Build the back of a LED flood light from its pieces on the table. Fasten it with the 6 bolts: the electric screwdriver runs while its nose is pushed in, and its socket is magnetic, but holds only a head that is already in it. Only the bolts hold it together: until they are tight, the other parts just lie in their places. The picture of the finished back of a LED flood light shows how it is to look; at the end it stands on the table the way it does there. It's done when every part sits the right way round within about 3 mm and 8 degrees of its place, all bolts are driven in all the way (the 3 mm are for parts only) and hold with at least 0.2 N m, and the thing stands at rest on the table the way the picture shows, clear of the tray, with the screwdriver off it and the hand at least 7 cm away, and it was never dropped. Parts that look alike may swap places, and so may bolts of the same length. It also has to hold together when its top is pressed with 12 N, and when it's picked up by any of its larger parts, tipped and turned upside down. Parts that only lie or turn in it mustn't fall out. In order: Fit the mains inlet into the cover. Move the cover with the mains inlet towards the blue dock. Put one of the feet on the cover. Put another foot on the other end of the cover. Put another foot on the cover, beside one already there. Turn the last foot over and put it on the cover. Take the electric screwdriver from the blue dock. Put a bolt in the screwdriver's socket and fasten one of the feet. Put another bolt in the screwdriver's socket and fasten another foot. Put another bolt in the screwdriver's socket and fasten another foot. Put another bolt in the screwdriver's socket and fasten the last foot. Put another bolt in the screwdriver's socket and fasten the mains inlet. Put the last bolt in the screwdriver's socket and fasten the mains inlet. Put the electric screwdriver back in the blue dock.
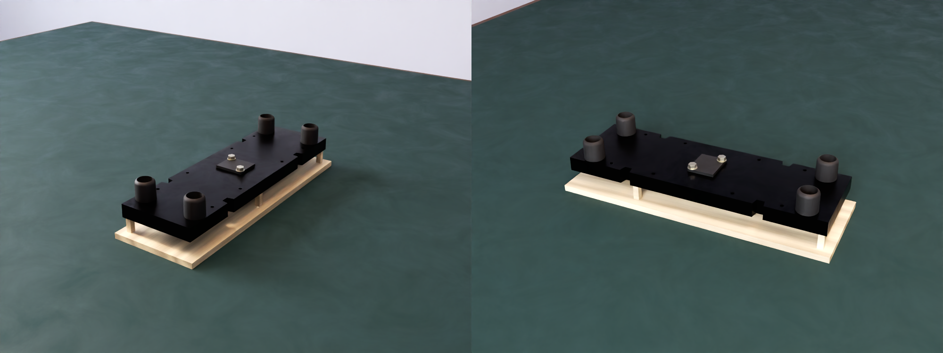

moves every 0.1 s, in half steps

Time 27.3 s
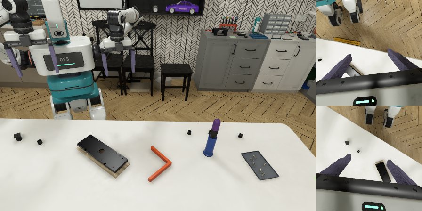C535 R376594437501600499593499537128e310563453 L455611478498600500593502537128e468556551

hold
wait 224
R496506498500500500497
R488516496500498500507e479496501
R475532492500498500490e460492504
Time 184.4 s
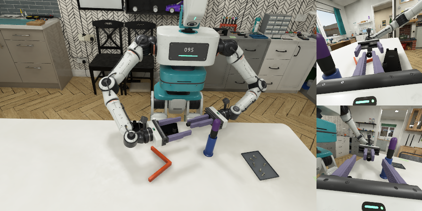C535 R536651420593502536536500407091e442621457 L544650424408499460460501592019e657638502

R512502506500500500460
R516502509
R516500507500500500460e502498496
R514500504500500500468
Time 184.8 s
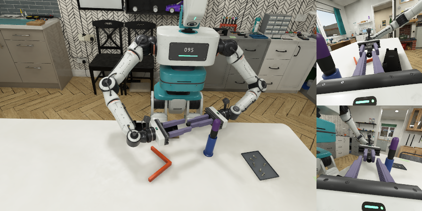C535 R539651421593502537537500407039e443621457 L544650424408499460460501592019e657638502

R512498502
R506500504
R502500502
hold
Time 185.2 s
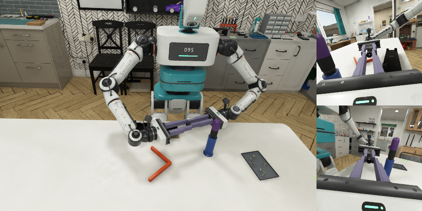C535 R541651422593502536536500407034e443621456 L544650424408499460460501592019e657638502

R500500500500500500466
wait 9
L500500500500500500514
hold
hold
hold
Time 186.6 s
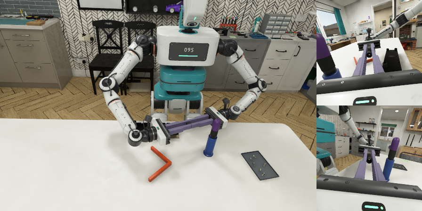C535 R541651422593502537537500407019e443621456 L544650424408499460460501592019e657638502

hold
hold
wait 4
L504500502
L512500506
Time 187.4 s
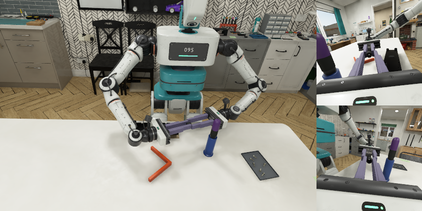C535 R541651422593502536536500407019e443621456 L544650425408499460460501592033e657638502

L524500511e507498522
L534498513e509498534
L538500513e509498536
L532500511
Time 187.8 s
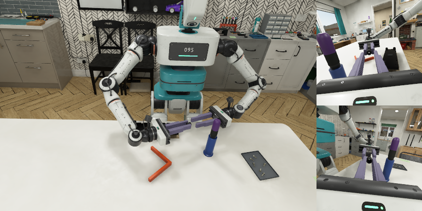C535 R540651422593502536536500407019e443621456 L550650427408499460460501592033e659637509

L522500509e503500520
hold
hold
hold
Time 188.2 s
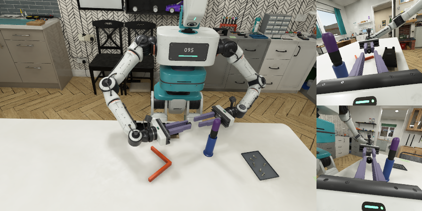C535 R541651422593502536536500407019e443621456 L553650428408499460460501592033e660637511

hold
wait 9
L502500500500502498503
R498504504506500510500 L512502502498502492500
R496506510513502522500 L526506505495500482497
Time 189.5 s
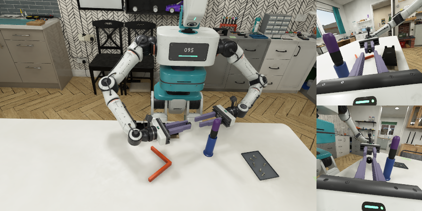C535 R540651422593506536536505407019e442620457 L555650429408503461461503592036e661636511

R495508518519504539500 L544506507491502470500
R493510522524506551500 L560508510489504458491
R489512524526510555500e462426499 L570512506490506450500
R487512524526514555500 L572514500488510446496
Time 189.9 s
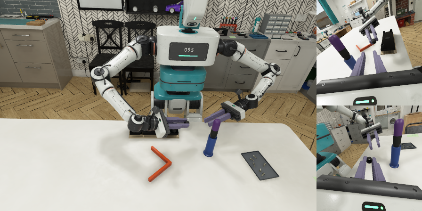C535 R538653428588533534523533408019e434608457 L569652430412530462468523592025e673617509

R487512524526516555500 L574518488488512446500
R487512524526520555500 L575522478490516446500
R487510524522524555500 L573524466492518446500
R485510522520526553500e504412488 L573524458492520446495
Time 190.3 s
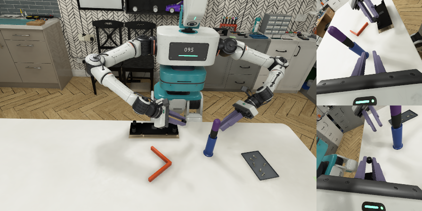C535 R536654433576558529495551414019e430592456 L583656425424557468489538592025e676605504

R485510522520530553500 L572522454494520448500e486512449
R485510522518532553500e529408485 L570520454496522448497
R483510521516534551500 L570518454500526448500
R483504521512538550500 L570512454500528448500
